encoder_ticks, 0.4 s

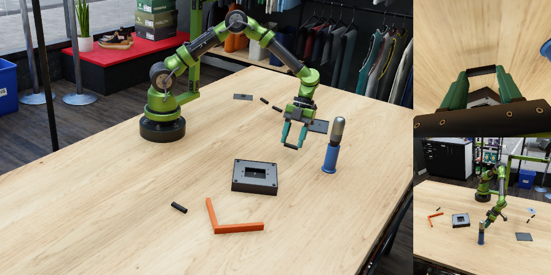R joints -48 47 -26 83 -25 73 93, 439 166 55, 5 -42 -91, 99 12 0, 48. Camera 931 -1023 732, -51 72 -48, 80 60 5
1500,2584,1750,2996,1760,2883,3111,48

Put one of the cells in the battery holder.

1548,2542,1732,3001,1791,2914,3120,38
